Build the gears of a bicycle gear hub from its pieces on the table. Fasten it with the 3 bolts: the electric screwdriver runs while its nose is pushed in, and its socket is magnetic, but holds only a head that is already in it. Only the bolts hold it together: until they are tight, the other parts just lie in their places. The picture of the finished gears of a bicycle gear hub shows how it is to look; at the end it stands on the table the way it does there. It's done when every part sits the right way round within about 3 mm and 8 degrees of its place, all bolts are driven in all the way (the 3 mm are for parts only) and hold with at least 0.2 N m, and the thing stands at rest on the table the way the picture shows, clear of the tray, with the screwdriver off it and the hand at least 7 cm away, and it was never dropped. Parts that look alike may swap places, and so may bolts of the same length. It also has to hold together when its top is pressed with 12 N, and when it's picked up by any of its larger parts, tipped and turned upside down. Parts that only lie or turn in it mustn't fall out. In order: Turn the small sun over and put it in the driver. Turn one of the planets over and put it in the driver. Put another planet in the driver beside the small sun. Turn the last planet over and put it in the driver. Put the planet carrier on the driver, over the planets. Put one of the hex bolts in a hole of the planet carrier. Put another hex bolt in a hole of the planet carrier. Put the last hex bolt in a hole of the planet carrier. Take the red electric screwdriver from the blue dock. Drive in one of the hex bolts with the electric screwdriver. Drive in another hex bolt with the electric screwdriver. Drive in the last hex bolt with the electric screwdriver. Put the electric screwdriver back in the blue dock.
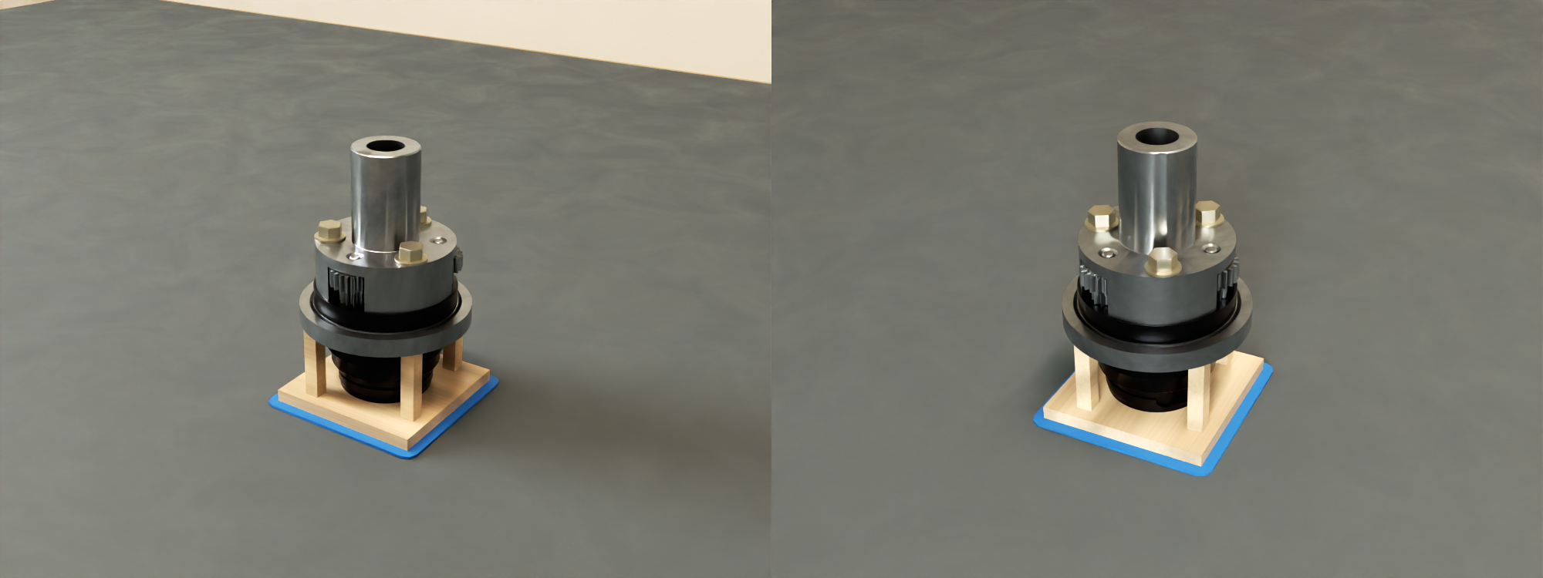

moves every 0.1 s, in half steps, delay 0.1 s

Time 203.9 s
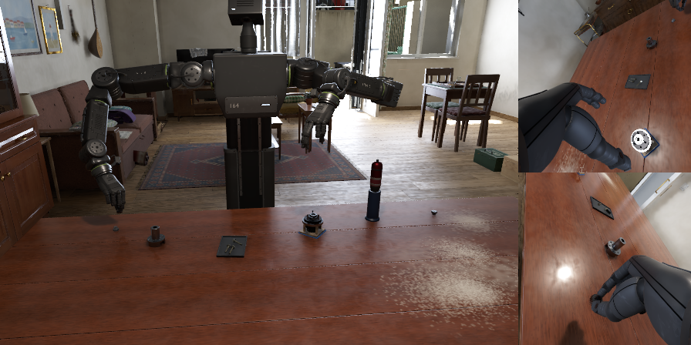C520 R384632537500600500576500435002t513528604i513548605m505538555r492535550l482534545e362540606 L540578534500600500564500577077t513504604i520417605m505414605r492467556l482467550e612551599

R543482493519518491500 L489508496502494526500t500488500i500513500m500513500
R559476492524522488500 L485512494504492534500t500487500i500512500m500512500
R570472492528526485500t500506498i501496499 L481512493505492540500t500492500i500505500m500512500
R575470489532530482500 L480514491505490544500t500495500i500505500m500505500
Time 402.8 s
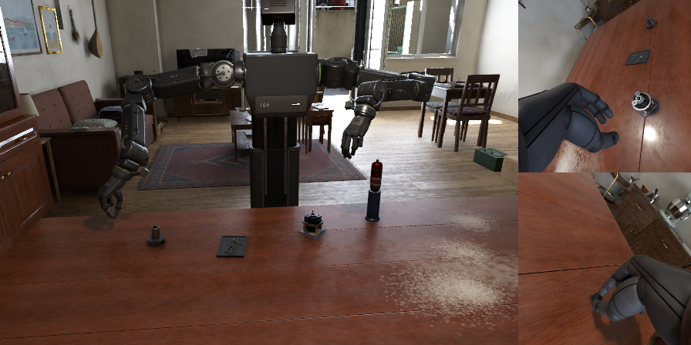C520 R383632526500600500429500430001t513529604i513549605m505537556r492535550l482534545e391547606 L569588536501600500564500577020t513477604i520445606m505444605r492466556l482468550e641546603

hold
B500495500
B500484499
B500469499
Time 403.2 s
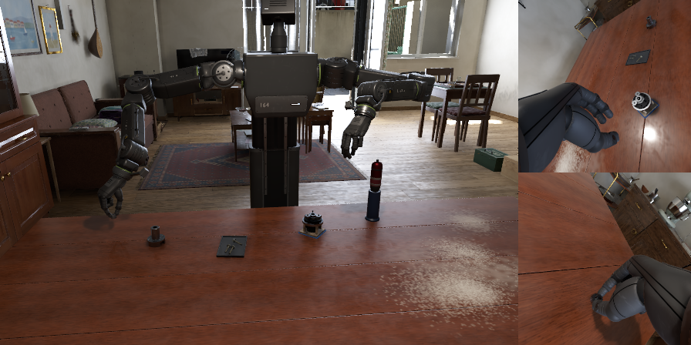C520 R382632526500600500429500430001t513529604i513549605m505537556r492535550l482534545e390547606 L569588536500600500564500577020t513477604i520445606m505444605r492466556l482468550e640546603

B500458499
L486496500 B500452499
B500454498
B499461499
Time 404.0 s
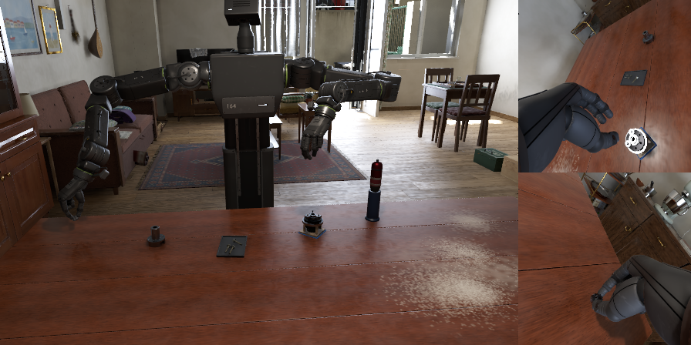C520 R353633525500600500428500431001t513529604i513549605m505537556r492535550l482534545e362547605 L539587534501600500565499576020t513477604i520445606m505444605r492466556l482468550e612546600

hold
hold
hold
hold
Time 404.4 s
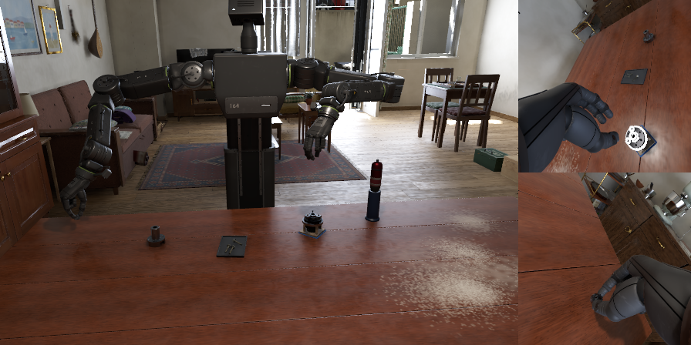C520 R354632525500600500428500430001t513529604i513549605m505537556r492535550l482534545e362547604 L540588534501600500564500577020t513477604i520445606m505444605r492466556l482468550e613546599

hold
hold
hold
hold
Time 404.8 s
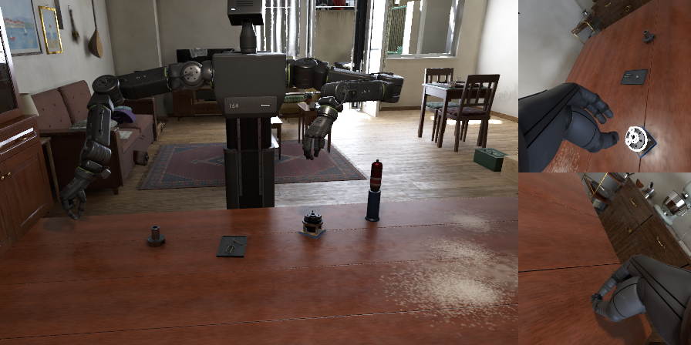C520 R354632525500600500428500430001t513529604i513549605m505537556r492535550l482534545e362547604 L540588534501600500564500576020t513477604i520445606m505444605r492466556l482468550e612546599

Rt500504499
hold
hold
Rt500505499
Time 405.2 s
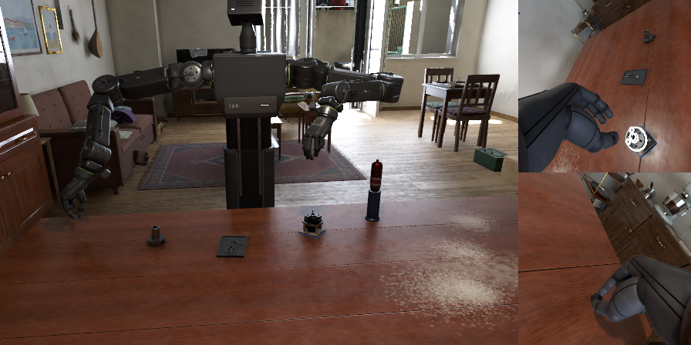C520 R354632525500600500428500430001t513529604i513549605m505537556r492535550l482534545e362547604 L540588534501600500564500576020t513477604i520445606m505444605r492466556l482468550e613546599

hold
hold
hold
hold
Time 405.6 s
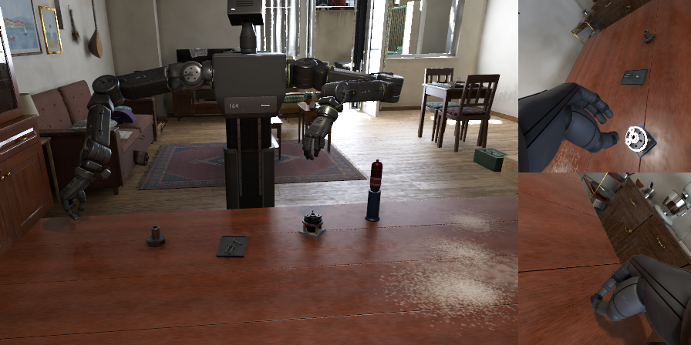C520 R354632525500600500428500430001t512529604i513549605m505537556r492535550l482534545e362547604 L540588534501600500564500576020t513477604i520445606m505444605r492466556l482468550e613546599

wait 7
Rt501505499
hold
hold
hold
Rt501505498
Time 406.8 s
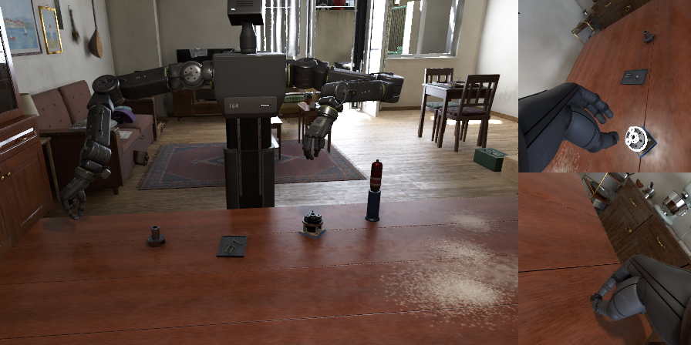C520 R354632525500600500428500430001t513529605i513549605m505537556r492535550l482534545e362547604 L540588534501600500564500576020t513477604i520445606m505444605r492466556l482468550e613546599

hold
hold
hold
hold
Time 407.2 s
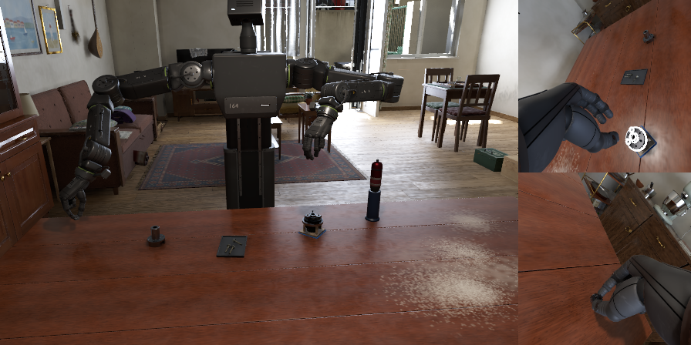C520 R354632525500600500428500430001t513529604i513549605m505537556r492535550l482534545e362547604 L540588534501600500564500576020t513477604i520445606m505444605r492466556l482468550e613546599

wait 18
Rt500504499
hold
hold
Rt500505499
R504496501500500498500 L500500502500500502500t500505500i500495500m500495500
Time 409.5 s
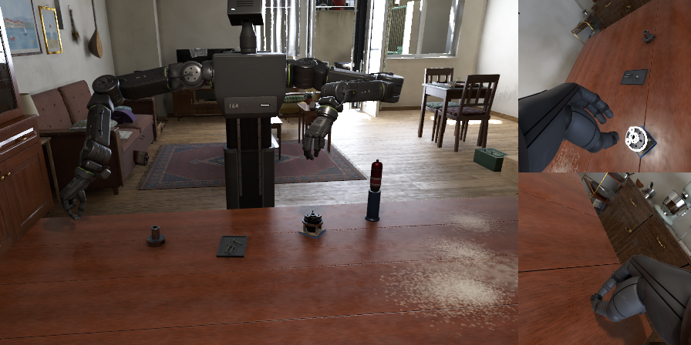C520 R354632525500600500428500430002t513529604i513549605m505537556r492535550l482534545e362547604 L540588534501600500564500576020t513477604i520445606m505444605r492466556l482468550e613546599

R512494502501500496500 L498500500501498506500
R527490502503502491500 L493500497502496514500
R543486501504502487500 L489500496502496522500
R561480500505504481500 L485502494503494530500
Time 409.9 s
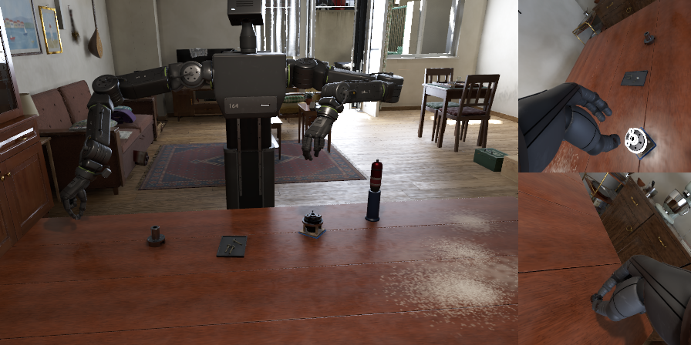C520 R355632525502600500428502431001t512529604i513549605m505537556r492535550l482534545e362546604 L539588533498600501564501577029t513481604i520440606m505440605r492466556l482468550e613547600

R577474497506504475500 L481502493504492538500
R589470497507504472500 L480504491505490544500
R595468496507504470500 L480506489506490546500
R599468497507506470500 L478506490506490548500
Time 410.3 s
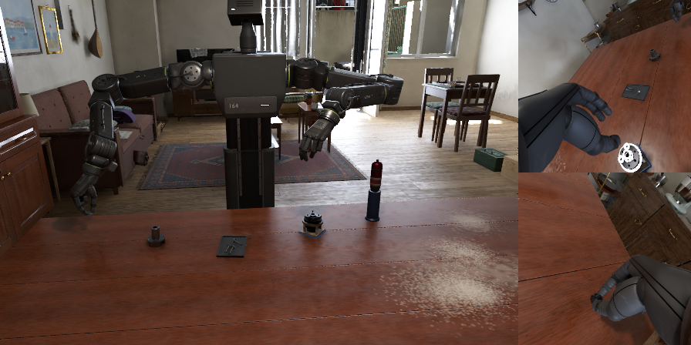C520 R367628524514599503427512433001t512529604i513549605m505537556r492535550l482534545e362546604 L536588532479598503560511580030t513482604i520440606m505439605r492466556l482468550e613548601

R601470495507506468500 L478506490506490548500
R601472497509504468500t501505499 L478506492506490548500
R601472497509504468500 L478506492504488546500
R599474497509504468500 L479508493504488546500
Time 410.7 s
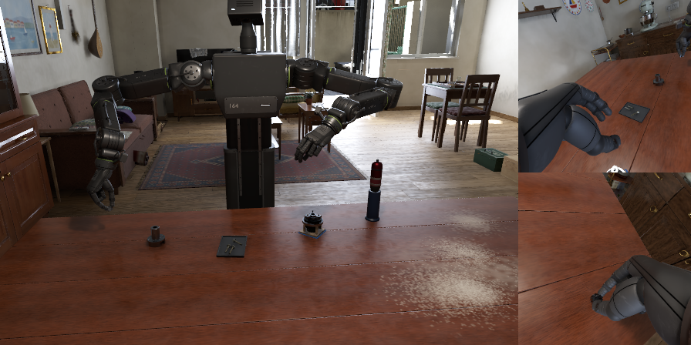C520 R383624523530595506428527436001t512529604i513549605m505537556r492535550l482534545e363547603 L531589530454589505551522583030t513482604i520440606m505439605r492466556l482468550e613551603

R597474500509506470500 L477506494506488548500
R595474500507504470500 L475506494506490548500
R596474502507504468500 L474508492506488548500
R598474502507504468500 L472508493506488546500
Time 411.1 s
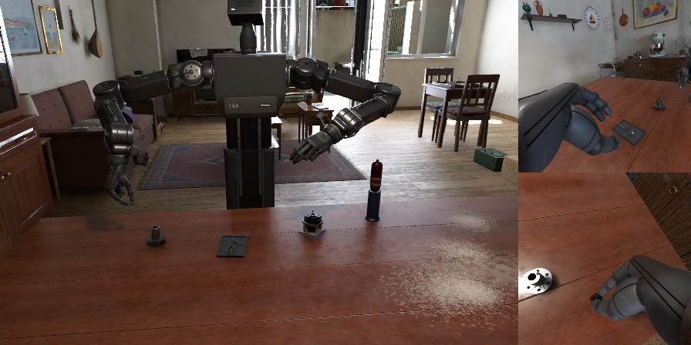C520 R399619523546588510432542439001t513529605i513549605m505537556r492535550l482534545e364551600 L526589529432574504539531587030t513482604i520440606m505439605r492466556l482468550e612557604

R596472502509506468500 L474508492506488546500
R596472504509506468500 L472508493506490546500
R594472504509506468500 L474510492506488548500
R594472506507504470500 L472510493506488548500
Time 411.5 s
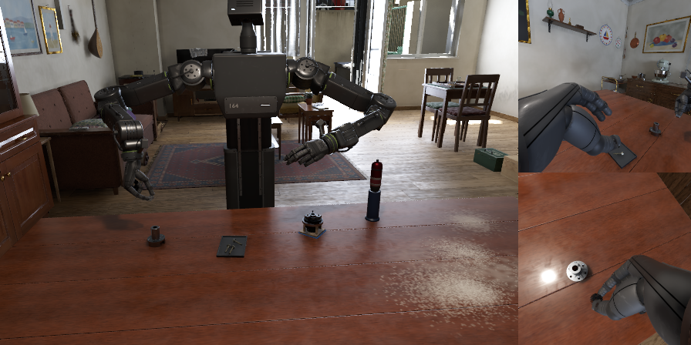C520 R418614523563577512440557444001t513529605i513549605m505537556r492535550l482534545e367557597 L521590527414551501523536590030t513482604i520440606m505439605r492466556l482468550e606572607

R596470506507504470500 L472510491506488548500e440598526
R596470504507504470500 L472510491506488548500
R595470498507506468500 L472510491506488548500
R595474496507506468500 L474510492506490546500e406598534
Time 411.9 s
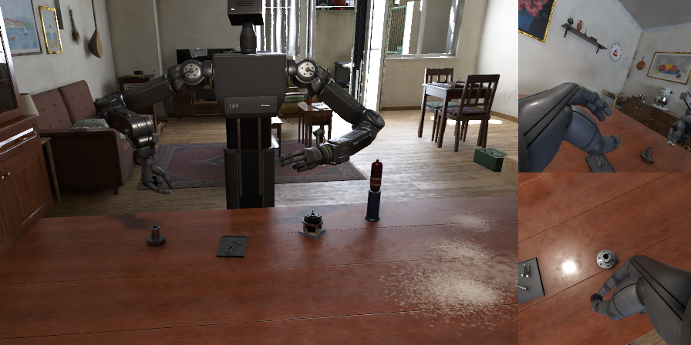C520 R431610523573567513448567447001t513529605i513549605m505537556r492535550l482534545e369561594 L517591525405530498510537592030t513482604i520440606m505439605r492466556l482468550e599584610

R595474498509506468500 L477508496505490542500
R595476500509504468500t501505498e531536468 L481508497504492534500e414572531
R596476502507504468500 L486506498502492526500
R596476504507504470500 L490504500
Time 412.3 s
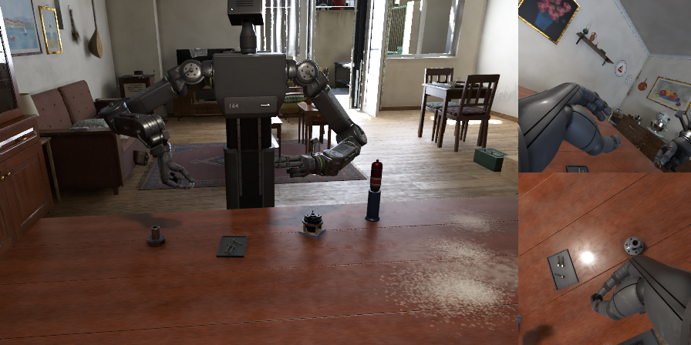C520 R447605523584553513459578452001t513529604i513549605m505537556r492535550l482534545e374568589 L513592523400507493496535594030t513482604i520440606m505439605r492466556l482468550e585598615

R600476505507506470500
R604476505507506470500 L496500501501500504500
R604474503507506468500 L498500502500500502500
R600472501507504468500 L500498502
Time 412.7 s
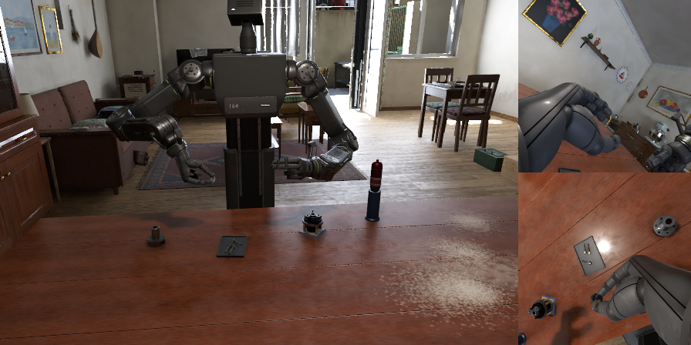C520 R463601523592537512471585457001t513529604i513549605m505537556r492535550l482534545e380574585 L511592523400501491492534594030t513482604i520440606m505439605r492466556l482468550e580602617

R595474500507506468500
R594476502509506470500
R598478502509506470500
R594478502507504470500
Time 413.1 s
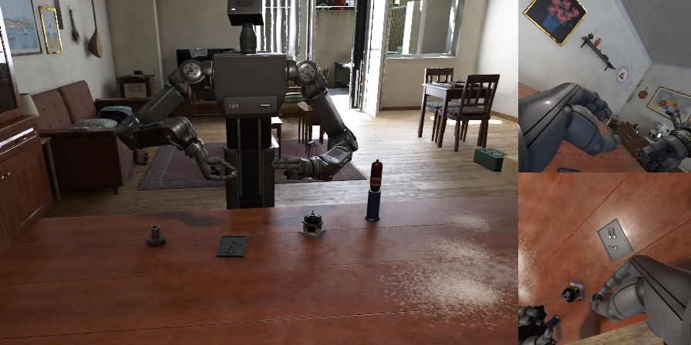C520 R479597522597521511485591461001t513529604i513549605m505537556r492535550l482534545e388581581 L511592523400500491492534594030t513482604i520440606m505439605r492466556l482468550e580602617

R585478502506504473500
R567480501504504477500
R548486498503504483500
R530492499502502489500
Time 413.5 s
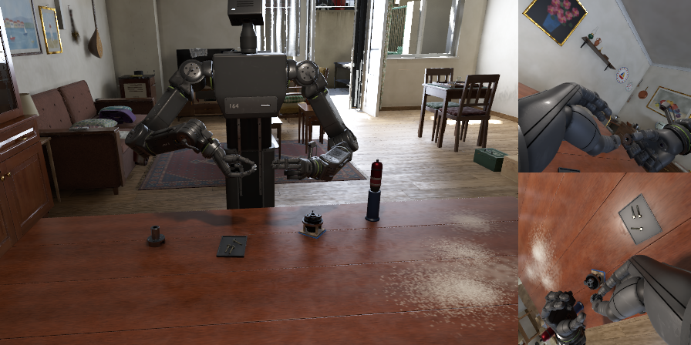C520 R494593522599505509498594465001t513529604i513549605m505537556r492535550l482534545e397587578 L511592523400500491492534594030t513482604i520440606m505439605r492466556l482468550e580602617

R516496499t500504499
hold
hold
hold
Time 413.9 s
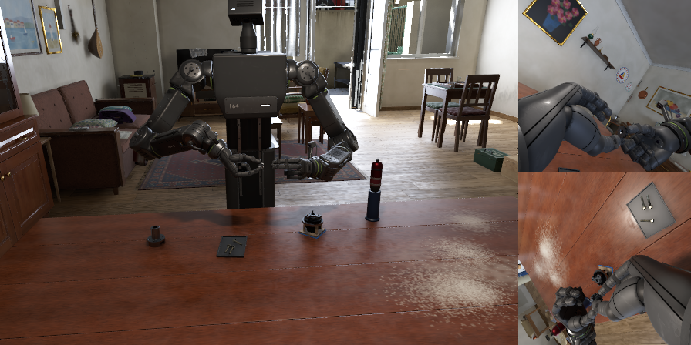C520 R498592522600501509502594466001t513529604i513549605m505537556r492535550l482534545e400589577 L511592523400500491492534594030t513482604i520440606m505439605r492466556l482468550e580602617

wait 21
L496500503
L490500502
L484500501
L475500498500502500500
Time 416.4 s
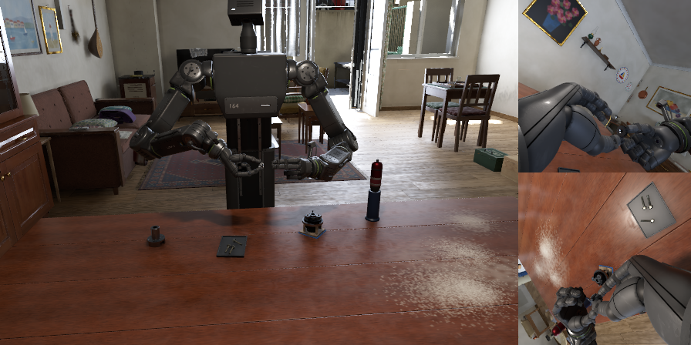C520 R498592522600501508502594466001t513529604i513549605m505537556r492535550l482534545e400589577 L511592523400500491492534594030t513482604i520440606m505439605r492466556l482468550e579602617

L471500497
L467500497
L471498499
L474498500
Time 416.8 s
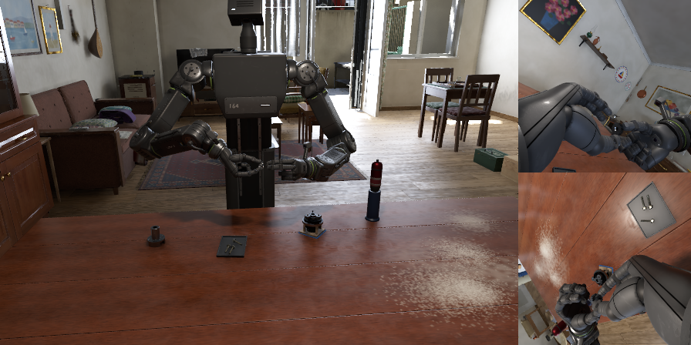C520 R498592522600501508502594466001t513529604i513549605m505537556r492535550l482534545e400589577 L507592522400500492492534594030t513482604i520440606m505439605r492466556l482468550e577603615

L482496501
L488498500
hold
hold
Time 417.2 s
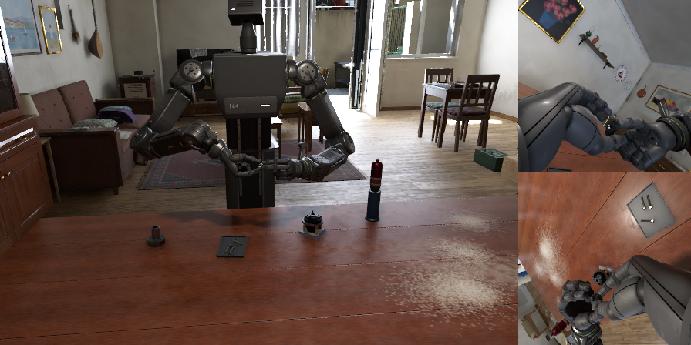C520 R498592522600501508502594466001t513529604i513549605m505537556r492535550l482534545e400589577 L503592522400500492493534594030t513482604i520440606m505439605r492466556l482468550e576603614

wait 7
L498498502498500498500
hold
hold
hold
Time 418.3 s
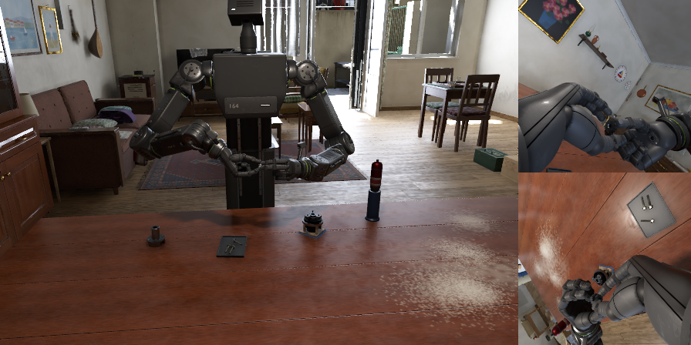C520 R498592522600501508502594466001t513529604i513549605m505537556r492535550l482534545e400589577 L503592522400501492493534594030t513482604i520440606m505439605r492466556l482468550e576603614

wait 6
L501498504
L501498504502500502500
hold
hold
hold
hold
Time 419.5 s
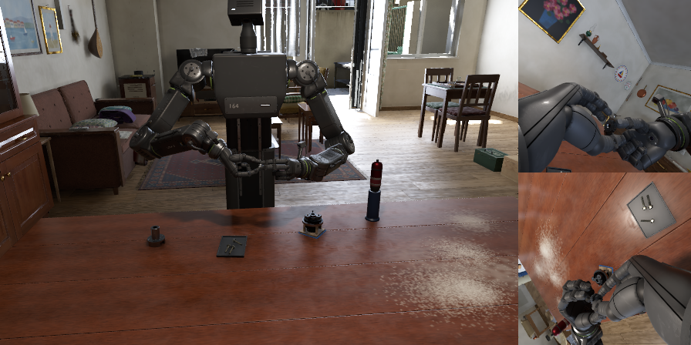C520 R498592522600501508502594466001t513529604i513549605m505537556r492535550l482534545e400589577 L503592522400500492493534594030t513482604i520440606m505439605r492466556l482468550e576603614

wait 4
Lt500496500i500505500m500504500
Lt500495500i500506500m500505500
Li500506500m500505500
Lt500496500i500506500m500505500
Lt500496500i500506500m500505500
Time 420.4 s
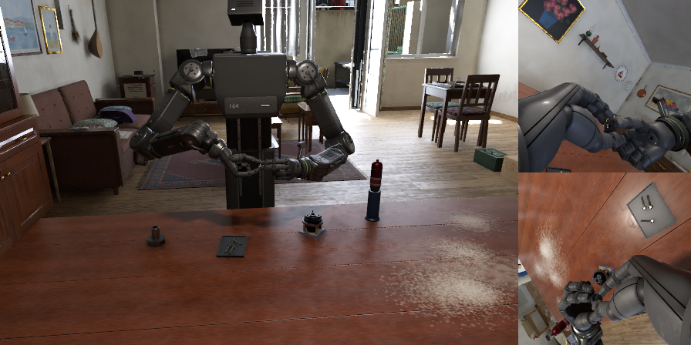C520 R498592522600501508502594466001t513529604i513549605m505537556r492535550l482534545e400589577 L503592522400500492493534594018t513477604i520447606m505445605r492466556l482468550e576603614

Li500506500m500505500
Lt500501500i500502499m500505500
Rt501504499 Lt500496499i499503499m500501499r500500499
Lt501493498i499503498m500501498r500500497l500500498
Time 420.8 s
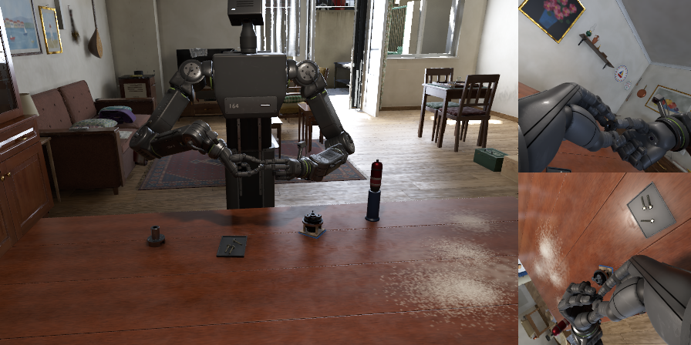C520 R498592522600501508502594466001t512529604i513549605m505537556r492535550l482534545e400589577 L503592522400500492492534594014t513477605i520450606m505450606r492466556l482468550e576603614

Lt501492498
Li500505499m500503499l501500498
Lr500500498l501500498
Lr500500498
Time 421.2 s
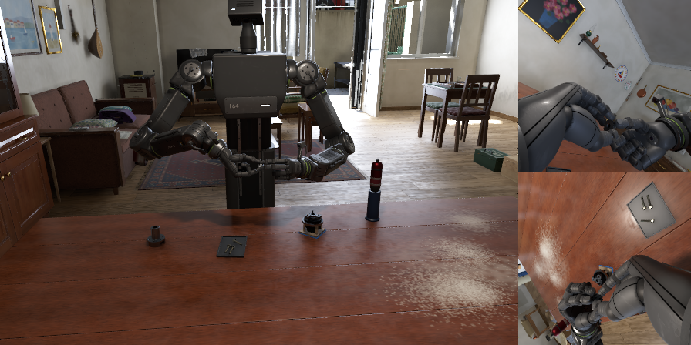C520 R498592522600501508502594466001t513529604i513549605m505537556r492535550l482534545e400589577 L503592522400500492493534594012t513474604i520450606m505449605r492466553l483468548e576603614

Lr500500498l500500498
Lr500499498
Ll500499499
Ll500499499
Lr500499499
Ll500499499
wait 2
Rt500502500i500498500
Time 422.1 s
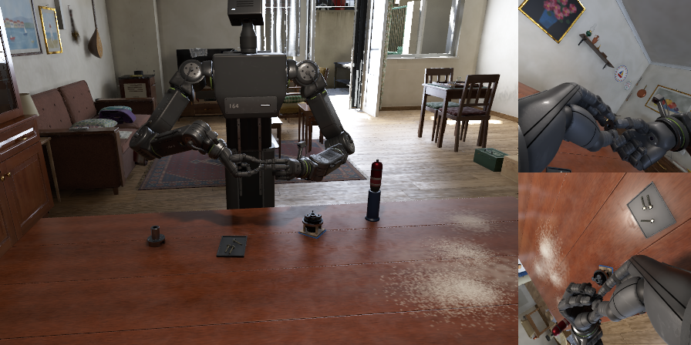C520 R498592522600501508502594466001t513529604i513549605m505537556r492535550l482534545e400589577 L503592522400500492492534594012t513474604i521451606m505449605r492465549l482466544e576603614

Rt500499500i500501500
Rt500499500i500501500
Rt500498500i500502500 Lm500502499
Rt501497500i500502500
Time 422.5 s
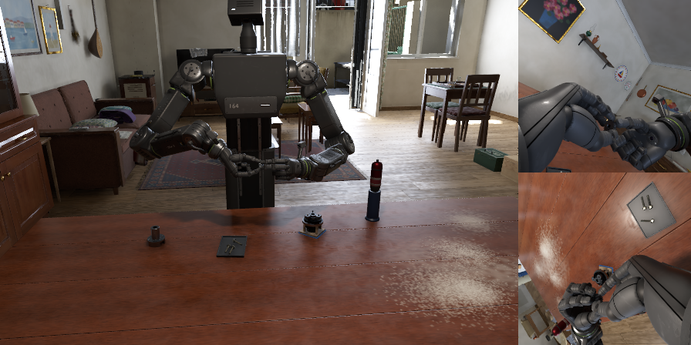C520 R498592522600501508502594466003t512528604i513550605m505537556r492535550l482534545e400589577 L503592522400500492493534594012t513474604i521451606m505449605r492465549l482466544e576603614

Rt500495500i499505500
Rt500494500i499506500m500499503r500500502l500499502
Ri500506500r500500503l500498502
Rt500497500m500499503l500498502
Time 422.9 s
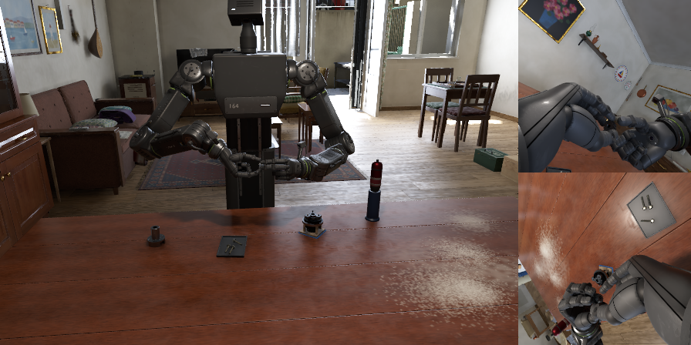C520 R498592522600501508502594466011t513522604i513556605m506536557r492535551l482533546e400589577 L503592522400500492493534594012t513474604i521451606m505449605r492465549l482466544e576603614

Ri500502500m500500502r500500502l500500501 Li498504498
Rm500500502r500500502l500500501
Rm500501503l500500501
Rm500500502l500500501
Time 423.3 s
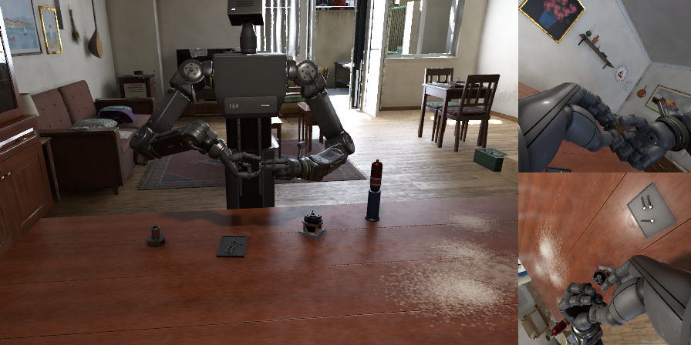C520 R498592522600501508502594466014t512521604i513559605m506536560r492535554l482532548e400589577 L503592522400500492493534594012t513475604i520451605m505449605r492465549l482466544e576603614

Rm500501501r500499501l500501502
Rm500501501 Li500504499
hold
hold
hold
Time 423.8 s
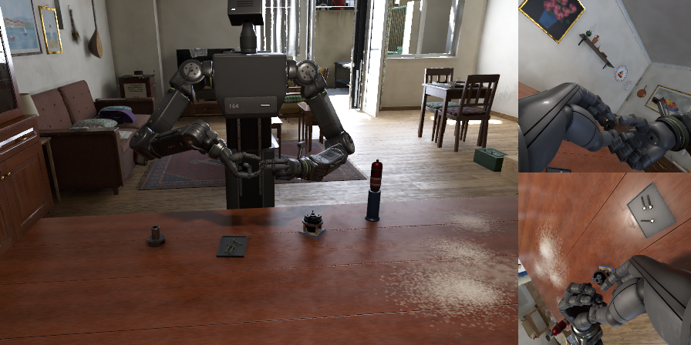C520 R498592522600501508502594466015t512520604i513559605m506537562r492534555l482533550e400589577 L503592522400500492493534594012t513474604i520451605m505449605r492465549l482466544e576603614

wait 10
Lm500502500
hold
hold
hold
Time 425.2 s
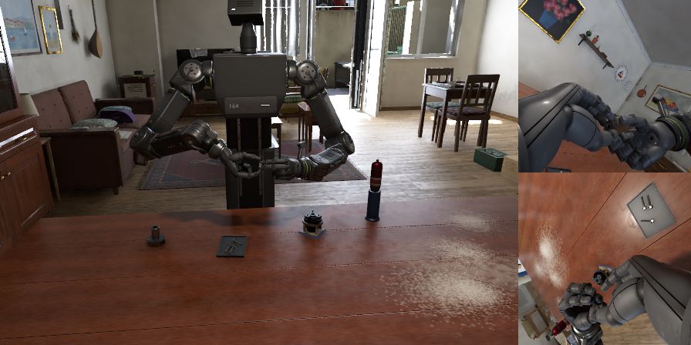C520 R498592522600501508502594466015t512520604i513559605m506537562r492534555l482533550e400589577 L503592522400500492493534594012t513474604i520451605m505449606r492465549l482466544e576603614

hold
hold
hold
Lm500503499
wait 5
Lt501493499
hold
hold
hold
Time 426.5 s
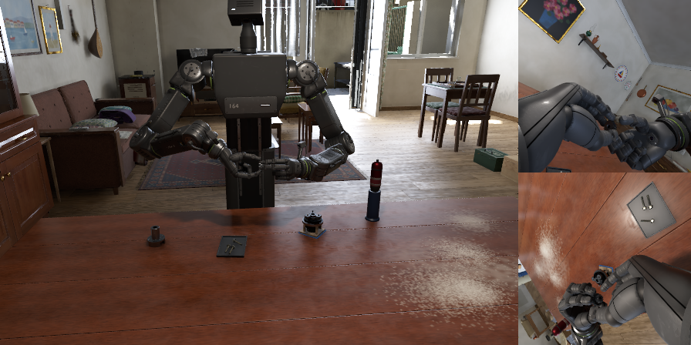C520 R498592522600501508502594466015t512520604i513559605m506537562r492534555l482533550e400589577 L503592522400500492493534594012t513474604i520451605m505449606r492465549l482466544e576603614

hold
Lt502493498
hold
hold
hold
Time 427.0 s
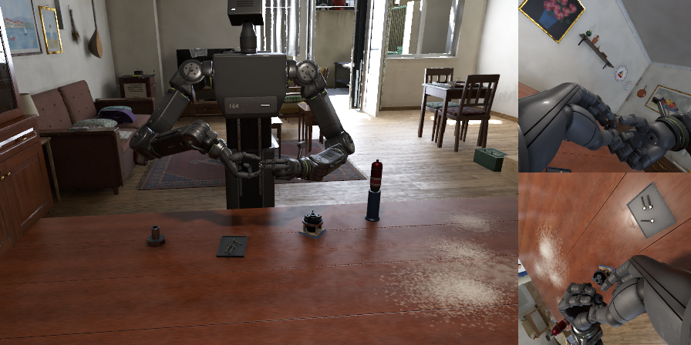C520 R498592522600501508502594466015t512520604i513559605m506537562r492534555l482533550e400589577 L503592522400500492493534594012t514474604i520451605m505449606r492465549l482466544e576603614

Lt500494498
hold
hold
hold
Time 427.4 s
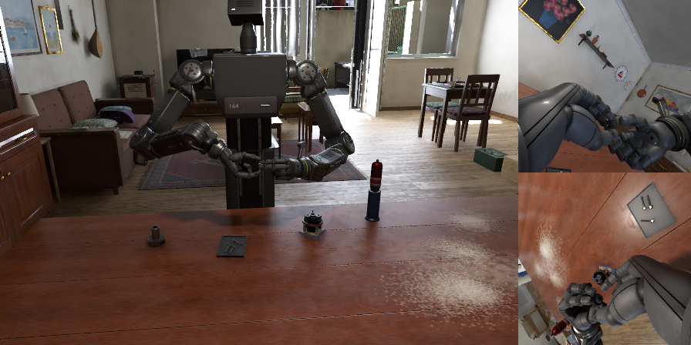C520 R498592522600501508502594466015t512520604i513559605m506537562r492534555l482533550e400589577 L503592522400500492493534594012t513474604i520451605m505449606r492465549l482466544e576603614

hold
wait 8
Lm500503498
hold
hold
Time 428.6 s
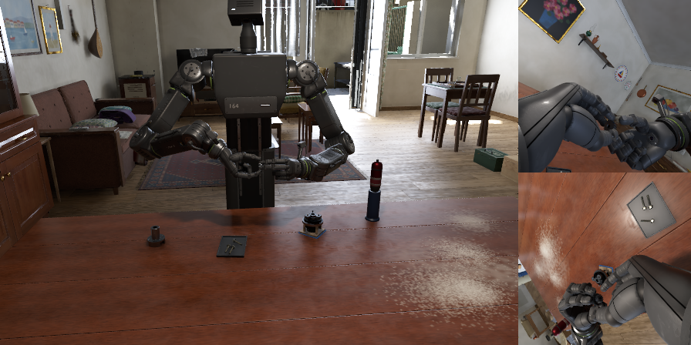C520 R498592522600501508502594466015t512520604i513559605m506537562r492534555l482533550e400589577 L503592522400500492493534594012t513474604i520451605m505449605r492465549l482466544e576603614

hold
R494498501 L507498503
R488498500 L515498504
R476500500498500500500 L525500506502502498500
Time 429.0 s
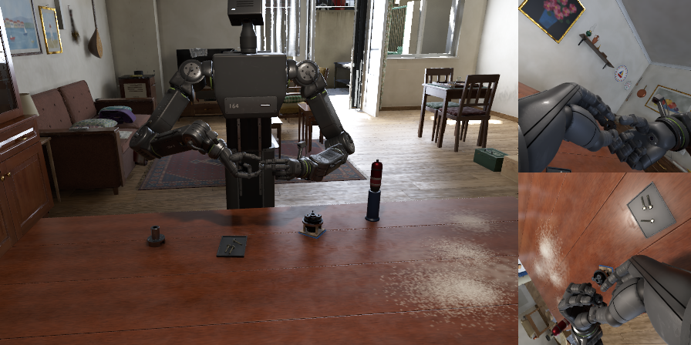C520 R498592522600501508502594466015t512520604i513559605m506537562r492534555l482533550e400589577 L503592522400500492493534594012t513474604i520451605m505449605r492465549l482466544e576603614

R466502502496496503500 L536502506501502494500
R460502501491490506500 L544502507498504486500
R455504499483484509500 L546504508496504478500
R459508499477478510500 L542506509495508470500t501493498e567452489
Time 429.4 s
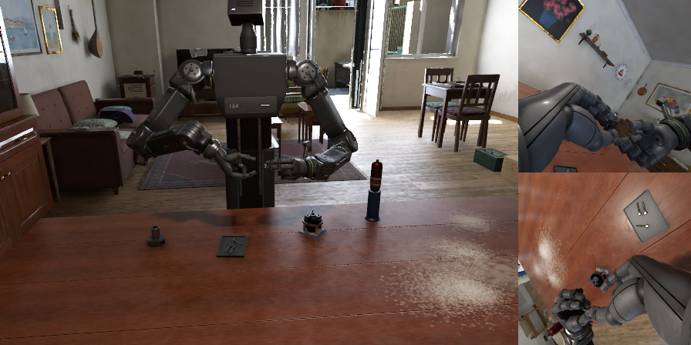C520 R493592521599502510502593464015t512520604i513559605m506537562r492534555l482533550e397587578 L508592523400503493494534594012t513474604i520451605m505449605r492465549l482466544e580601615

R465510500472474513500 L536510510496508462500
R472512501468470516500 L532512511495510456500
R476514502467468518500 L531512513494510454500
R476514502467468518500 L531514515492512453500
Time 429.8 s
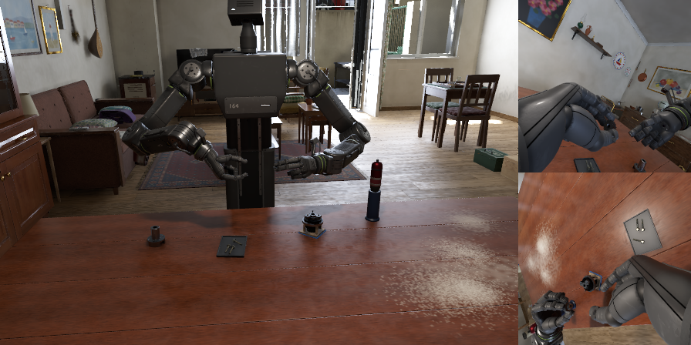C520 R487594522597511522501587451015t512520604i513559605m506537562r492534555l482533550e393585579 L514595524402522497505536593012t513474604i520451605m505449605r492465549l482466544e591593613

R476514500467468518500 L531514515492512453500
R476512500467468518500 L531514513494512452500
R476510502467468518500 L530514511494510454500
R476510504467468518500 L530514511494510454500
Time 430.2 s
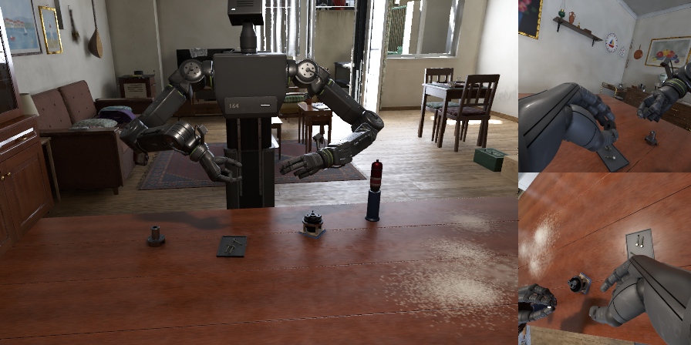C520 R483597522590526536503577436015t512520604i513559605m506537562r492534555l482533550e392582577 L519598526411546501521536591012t513474604i520451605m505449605r492465549l482466544e601581610

R474510504467468518500 L530514511494510452500
R475510506467468518500 L530512511494510452500e531432479
R475510506467468518500 L528512511494510452500
R477510506467468518500 L527512514494510452500
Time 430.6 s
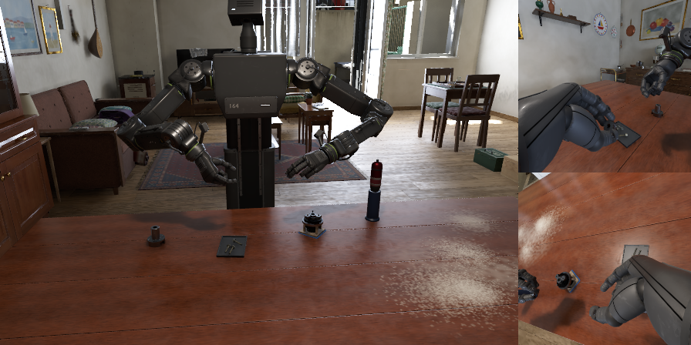C520 R479600523579542545509564424015t512520604i513559605m506537562r492534555l482533550e391580576 L524601528426568504534532588012t513474604i520451605m505449605r492465549l482466544e607570607

R477512506466468516500 L527512514492512453500
R479512506466468516500 L527514514492512453500m500502500
R477510506467468518500 L527514514494510454500t500493499
R479510506467468518500 L526514512494510454500
